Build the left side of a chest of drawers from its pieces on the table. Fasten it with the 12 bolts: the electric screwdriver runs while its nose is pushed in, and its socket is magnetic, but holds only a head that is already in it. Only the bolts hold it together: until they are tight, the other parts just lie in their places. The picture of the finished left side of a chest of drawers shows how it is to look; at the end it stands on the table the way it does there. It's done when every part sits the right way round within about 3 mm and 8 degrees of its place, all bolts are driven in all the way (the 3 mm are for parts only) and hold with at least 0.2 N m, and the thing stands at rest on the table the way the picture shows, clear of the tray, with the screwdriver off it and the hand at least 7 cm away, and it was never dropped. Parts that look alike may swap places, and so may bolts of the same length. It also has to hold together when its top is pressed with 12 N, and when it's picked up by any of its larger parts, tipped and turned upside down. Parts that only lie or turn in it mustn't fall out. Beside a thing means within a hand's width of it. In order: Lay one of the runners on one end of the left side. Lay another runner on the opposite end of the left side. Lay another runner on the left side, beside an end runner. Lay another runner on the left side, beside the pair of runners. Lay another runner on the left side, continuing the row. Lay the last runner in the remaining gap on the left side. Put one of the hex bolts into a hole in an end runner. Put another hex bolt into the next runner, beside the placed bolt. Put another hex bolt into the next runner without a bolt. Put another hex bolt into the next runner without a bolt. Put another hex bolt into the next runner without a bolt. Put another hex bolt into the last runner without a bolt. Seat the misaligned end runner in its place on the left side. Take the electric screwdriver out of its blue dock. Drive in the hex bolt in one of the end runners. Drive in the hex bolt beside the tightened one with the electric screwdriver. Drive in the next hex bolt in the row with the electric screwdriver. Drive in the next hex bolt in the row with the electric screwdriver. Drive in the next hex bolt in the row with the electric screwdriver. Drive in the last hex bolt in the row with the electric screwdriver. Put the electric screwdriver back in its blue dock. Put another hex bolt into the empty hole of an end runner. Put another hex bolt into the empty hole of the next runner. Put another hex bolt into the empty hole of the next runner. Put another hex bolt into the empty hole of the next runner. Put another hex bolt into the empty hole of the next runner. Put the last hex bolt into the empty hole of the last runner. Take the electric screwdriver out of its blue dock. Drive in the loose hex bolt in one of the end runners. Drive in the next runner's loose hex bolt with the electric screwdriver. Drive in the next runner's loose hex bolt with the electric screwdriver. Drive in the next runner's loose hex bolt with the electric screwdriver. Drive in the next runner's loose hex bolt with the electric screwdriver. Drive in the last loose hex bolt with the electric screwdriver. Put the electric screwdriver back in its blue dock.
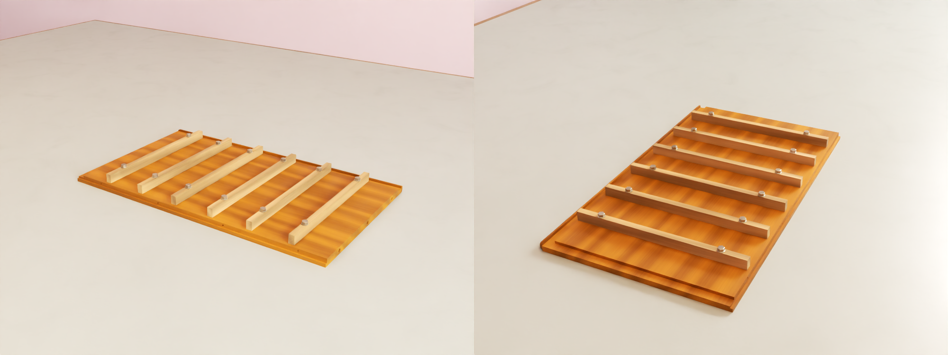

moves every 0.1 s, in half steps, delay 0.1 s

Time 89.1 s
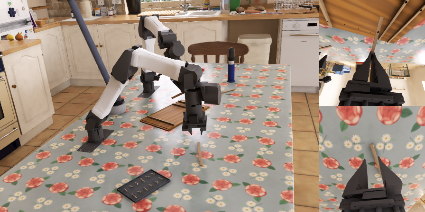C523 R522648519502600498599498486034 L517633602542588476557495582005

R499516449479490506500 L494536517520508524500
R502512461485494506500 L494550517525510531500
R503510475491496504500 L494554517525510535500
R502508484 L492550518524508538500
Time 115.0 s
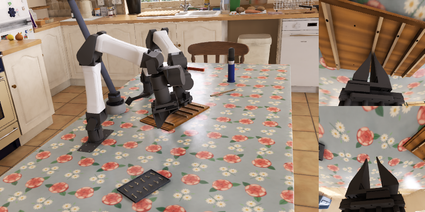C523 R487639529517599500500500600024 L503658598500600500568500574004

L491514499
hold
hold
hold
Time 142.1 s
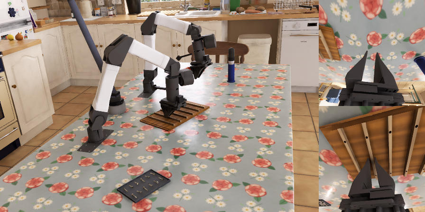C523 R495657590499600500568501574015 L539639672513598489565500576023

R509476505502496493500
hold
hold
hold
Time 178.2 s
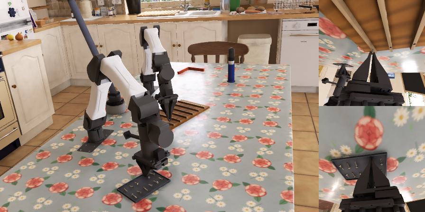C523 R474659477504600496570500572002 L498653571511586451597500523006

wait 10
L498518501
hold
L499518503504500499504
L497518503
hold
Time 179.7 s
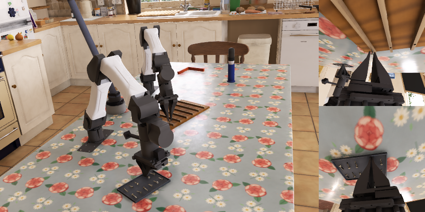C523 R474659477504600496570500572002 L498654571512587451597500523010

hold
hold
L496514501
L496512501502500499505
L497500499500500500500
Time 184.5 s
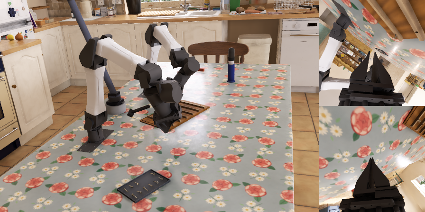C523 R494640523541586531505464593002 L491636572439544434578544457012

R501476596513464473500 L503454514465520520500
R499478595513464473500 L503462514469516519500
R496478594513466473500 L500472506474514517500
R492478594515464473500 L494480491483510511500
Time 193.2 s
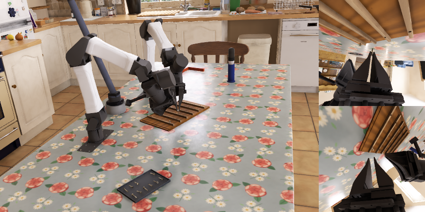C523 R491641561540580545499451587012 L508648580498570428600500497006

R537518501492538512500 L491528499
R541516501491540510500 L492528501
R541516501493540509500 L493524503
R540514499494538507500 L494520500
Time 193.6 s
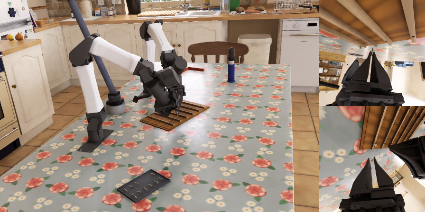C523 R497644562543584532525455586012 L507650580498570429600500497006

R536510499495532504500
R530506499496526501500 L496514500
R523502499497516499500 L496514501
R517500500497510499500
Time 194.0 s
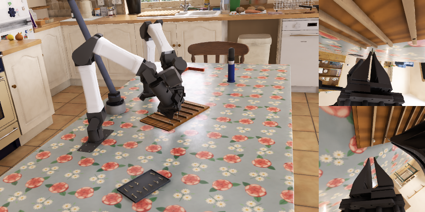C523 R501646561546586523541456580012 L507651580498570429600500497006

hold
R510500503499502498500
hold
R509498501
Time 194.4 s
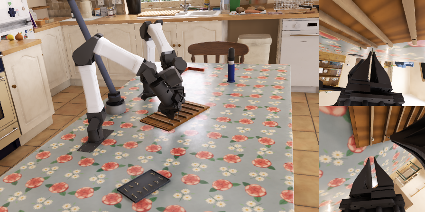C523 R502646561546586522542457580012 L507651580498570429600500497006

hold
R507500502
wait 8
L496514501503498501500
hold
hold
hold
R507500491498502501518
R509500475496504501500 L494516500
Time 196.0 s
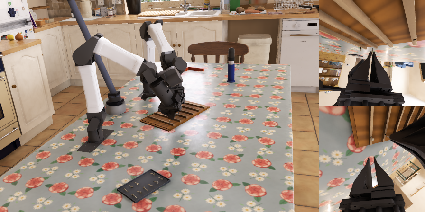C523 R502646561546586522542457580013 L507651580498570429600501497006

R511500451491506506500 L494518500
R514500421488510509500 L492518501
R512500401485512512500 L492518501
R507500388485512512500
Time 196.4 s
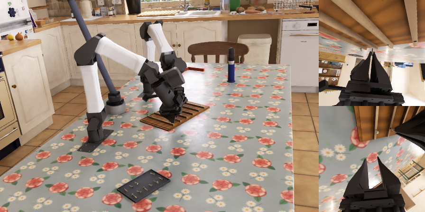C523 R504646552544588516547462580030 L506652580498570429600501498006

R497500383484512515500 L494516502
R489500380488512518500
R481502381488512520500
R476504380490512519500
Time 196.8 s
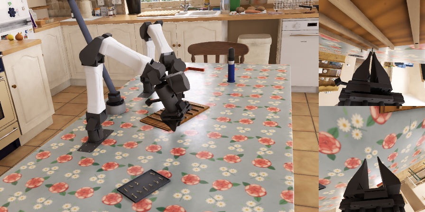C523 R503646531536593505557474578030 L506652580498570429600501497006

R468504381490512519500
R459504385493510520500
R450504389495510521500
R442502392497510520500
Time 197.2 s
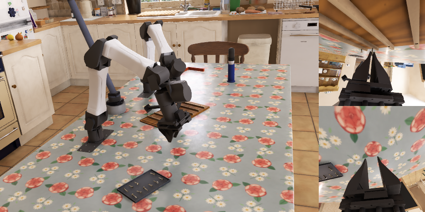C523 R497647509525597497565485574030 L506652580498570429600501497006

R437500396497508520500
R430500399500508522500
R428502406502508521500
R429506418503508518500
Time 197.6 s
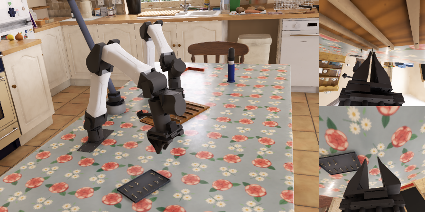C523 R485647490512599495571495570030 L506652580498570429600501497006

R442514439504506516500
R460526464504504511500
R480534482503502507500
R499532496
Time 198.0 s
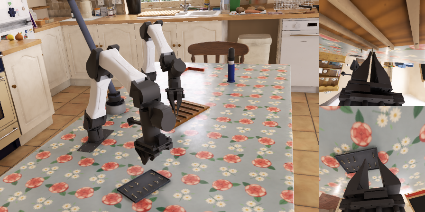C523 R476650481504600497574499567030 L506652580498570429600501497006

R503528503
R500524506
R499520509
R498516507
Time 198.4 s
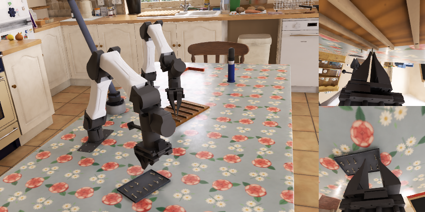C523 R476653480504600496574500567030 L506652580498570429600501497006

hold
hold
R500512504
hold
hold
R500512504501500504500
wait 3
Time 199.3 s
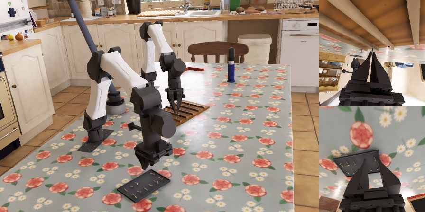C523 R476653481504600496574500567030 L506652580498570429600501497006

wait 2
R499512503501500504479
R499514503
R501518504 L496514501
R501520504501498504500 L496516501
R502522506 L496518501
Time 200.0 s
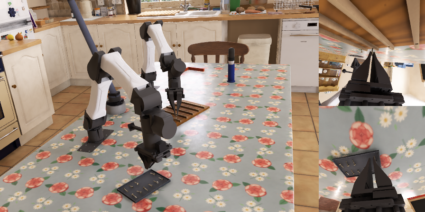C523 R476654481503600496574500567008 L506653580498570429600501497006

R502524506
R502524506 L496516501
R500522506
R500518506
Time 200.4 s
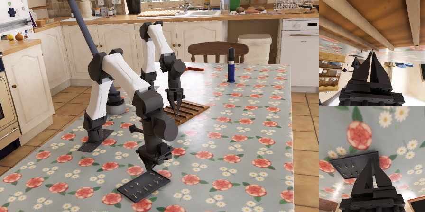C523 R477657481503600497574500568008 L506653580498570429600501497006

hold
hold
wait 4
R499514503
R499516503 L496516501503500501504
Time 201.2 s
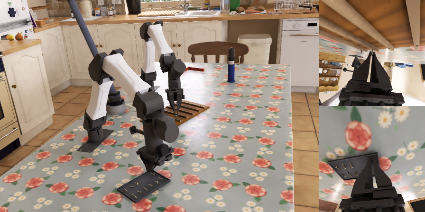C523 R477658481503600497573500568008 L506653580498570429600501497006

R498520505
R498520505
R498520505 L496512501
R500518504
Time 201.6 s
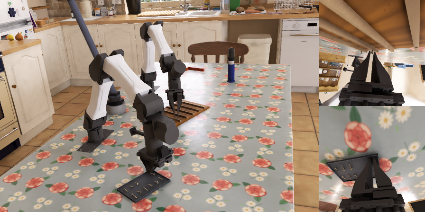C523 R477659481503600497573500568008 L506654580498570429600501497010

R500516504
hold
L496510501
L496506500500500500505
L499494496499500498500
L500480494497500497500
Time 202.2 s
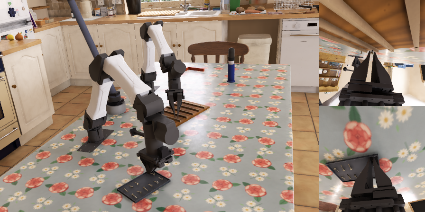C523 R477659481503600497573500568008 L505654580498570429600501497015

L502466493495500498500
L502450493
L503440490
L503440490
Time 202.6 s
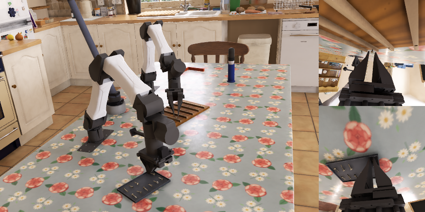C523 R477659481503600497573500568008 L505651580498571429600501497015

L502454493
hold
hold
hold
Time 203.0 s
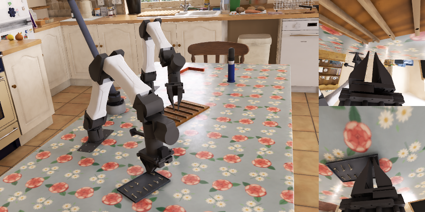C523 R477659481503600497573500568008 L506646580498570428600500497015

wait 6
R498516505501500504497
hold
hold
hold
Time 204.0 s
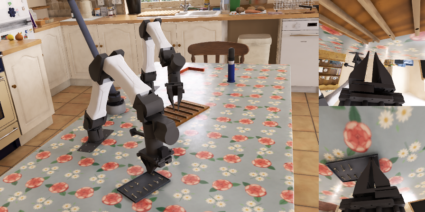C523 R477659481503600497573500568002 L506646580498570428600500497015

R500516504501500504497
hold
hold
R498516505501500502505
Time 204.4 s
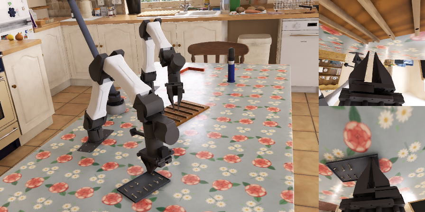C523 R477659481503600497573500568002 L506646580498570428600500497015

hold
hold
R501504504 L499486496498502501497
R506482500497500499500 L498490494498506505500
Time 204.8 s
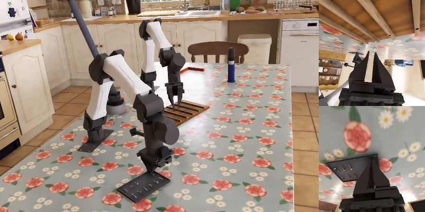C523 R477659481503600496573500568002 L506646580498570428600500497012

R511460500497498497500 L489486489496514512500
R518446502497496493500 L481478484495522519500
R522440513497490488500 L476472484493526526500
R527446530502484484500 L473472487493530531500
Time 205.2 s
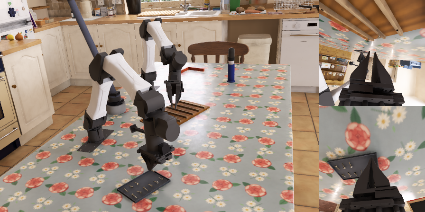C523 R478654483504600498572499569002 L502641577482566427598510485012

R534456547505478481500 L473474491491530532500
R539466562508472477500 L473478491489530532500
R539474573510468477500 L475480491486528531500
R537478578510466477500 L479480491485528532500
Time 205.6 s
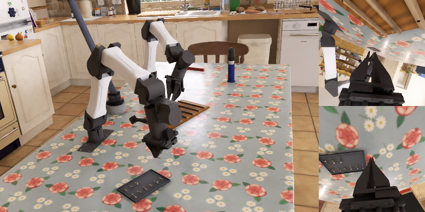C523 R485648492516599503559488580002 L496637576457555429590526465012

R533480579512466476500 L484478493483526533500
R530478581511466474500 L488476496481524533500
R527476584511466474500 L490474497481524533500
R524476583509466475500 L493472498481522533500
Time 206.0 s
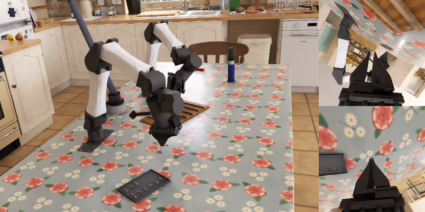C523 R491645507528595515538475589002 L493632575436537433576538447012

R520476583511466474500 L493472494483518528500
R517478581511466474500 L488478485487512520500
R513478583511466474500 L487484477492508512500
R510478586511466474500 L492488475494504507500
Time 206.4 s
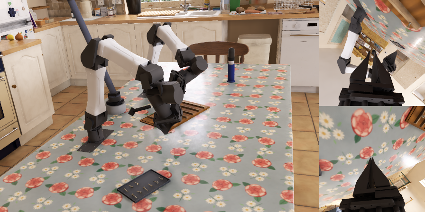C523 R494641522538588528514465593002 L492628574426522436566542438012

R503476585511466474500 L489492477
R498476582511466474500 L487496484
R496476581513466473500
R494476584513466473500 L494500491
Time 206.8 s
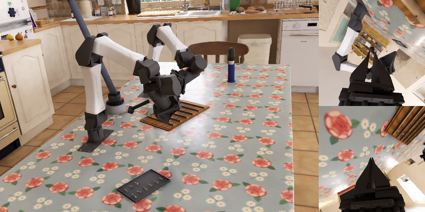C523 R494637537543580543488458590002 L491627572426521436565542437012

R492478583513466473500
R489478582513466473500
R484480579515466473500
R482478580515468473500
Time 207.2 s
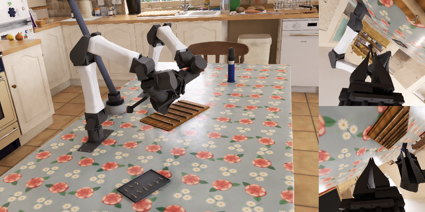C523 R493633551544569558462456581002 L491627572426521437565542437012

R479480577514468475500
R477480573514470475500
R476482563513472478500
R477486550510478483500
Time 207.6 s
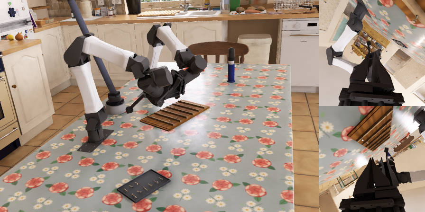C523 R489630564541558571442457569002 L491627572426521437565542437012

R483490534507486486500
R489494521505492491500
R493496514
hold
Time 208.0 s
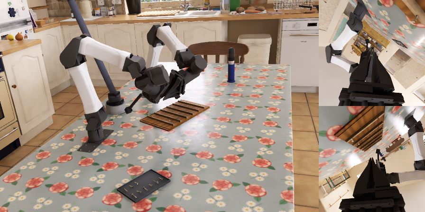C523 R487629568539554575436458564002 L491627572426521437565542437012

R496498506501496497500
hold
hold
hold
hold
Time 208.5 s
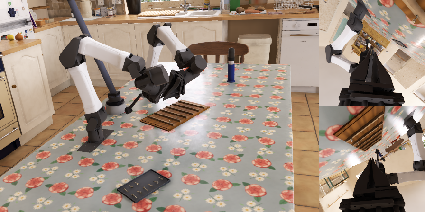C523 R486629568539554575435458564002 L491627572426521437565542437012

R498498505
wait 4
L494500491
L494500490
L492500486
L493500483
L493498483
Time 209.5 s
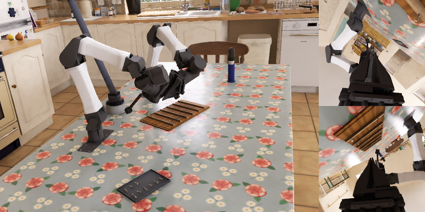C523 R486629568539554575435458564002 L490627570425520437565543437012

L495498483
L496498484
L496502484
hold
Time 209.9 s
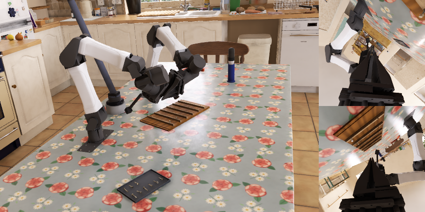C523 R486629568539554575435458564002 L489626569425520437564543436012

hold
L499504492
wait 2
L499504492499500498497
hold
L499504492501500497497
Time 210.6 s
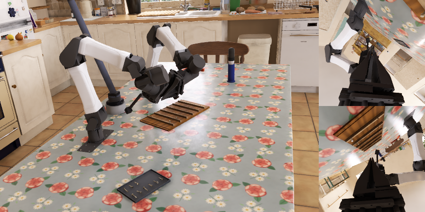C523 R486629568539554575435458564002 L489626569425520437564543436008

hold
L499504492499500498500
hold
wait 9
R498498505502498499514
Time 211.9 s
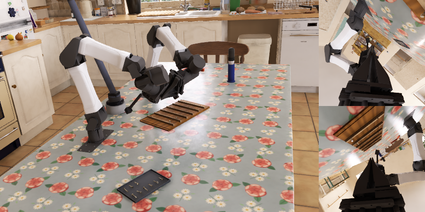C523 R486629568539554575435458564002 L489626569425520437564543437006

R498498505502498499510
hold
L504502499500498496500
L514500507501494491500
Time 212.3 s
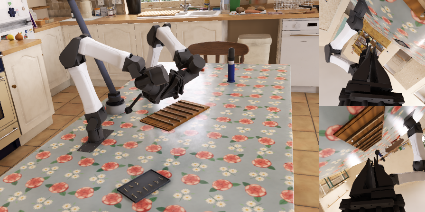C523 R486629568539554575435458564012 L489626569425520437564543437006

L525506514502488484500
L536514520505482474500
R496496500 L548522528507478469500
R494494490501500497500 L554526534510476466500
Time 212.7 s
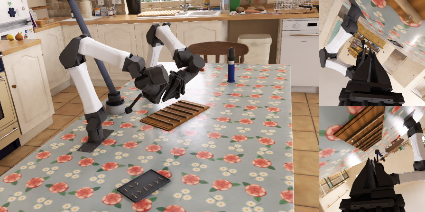C523 R486629568538554575435459563012 L494630571434532432575536444006

R487496479500502500500 L557530540511476463500
R486502469496504506500 L557534546515478462500
R490510474491506516500 L555536553518480463500
R499518481485510523500 L556534560520480464500
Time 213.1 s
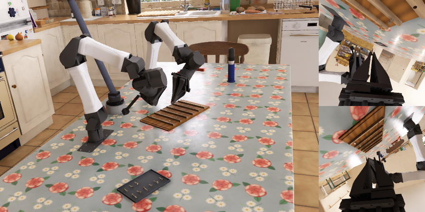C523 R483630565537557573438457565012 L504637577454550427589521459006

R509526486481514529500 L555532564520482464500
R518530491478518530500 L552528566520486464500
R525530492474520527500 L544526556518488469500
R531528492473522524500 L531522541512492476500
